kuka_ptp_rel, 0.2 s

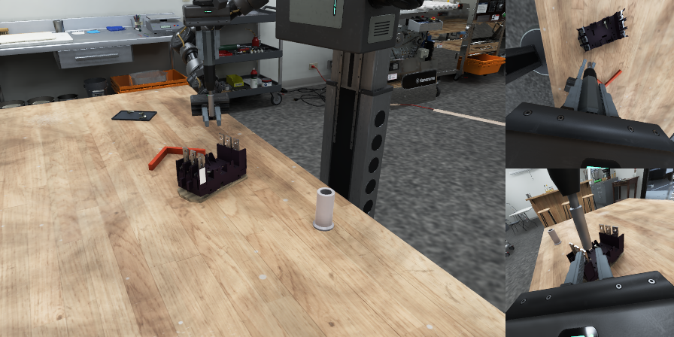R joints 46 38 -90 109 12 -10 -130, 504 -16 140, 49 85 -20, 87 -50 -1, 22. L joints 118 -4 -110 87 -70 29 68, 508 -12 324, 0 0 -100, 92 -39 0, 29. Torso joints 760. Base. Camera 1113 913 540, -56 -70 -44, -78 63 -1

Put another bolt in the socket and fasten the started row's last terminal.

R: PTP_REL {A1 -0.26, A2 1.64, A3 0.02, A4 1.47, A5 0.11, A6 0.23, A7 -0.21}
L: GRIP(0.0)
